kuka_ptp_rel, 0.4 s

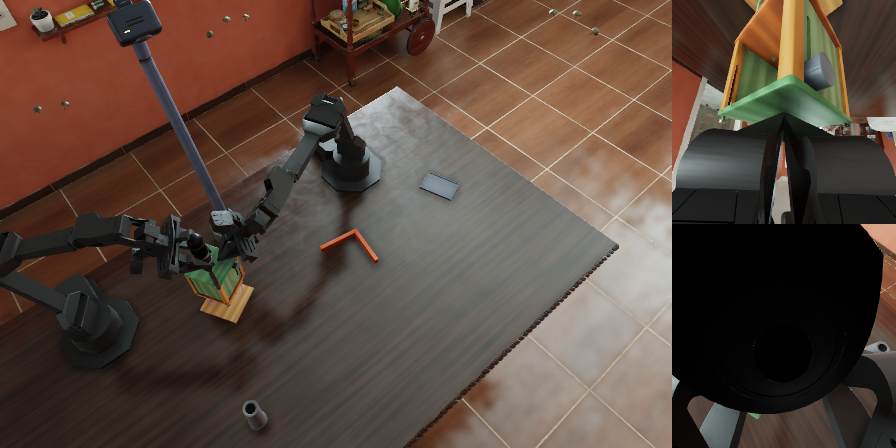R joints 54 -20 97 3 61 -7, 275 -154 344, 35 57 -75, 87 -49 3, 36. L joints 66 23 73 41 49 123, 212 -108 218, -21 -74 -64, 96 -26 -1, 0. Camera 941 -272 1317, -46 34 -82, 63 77 -3

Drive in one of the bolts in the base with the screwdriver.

R: PTP_REL {A1 0.04, A2 0.00, A3 0.24, A4 0.31, A5 0.40, A6 0.11}
R: GRIP(31.4)
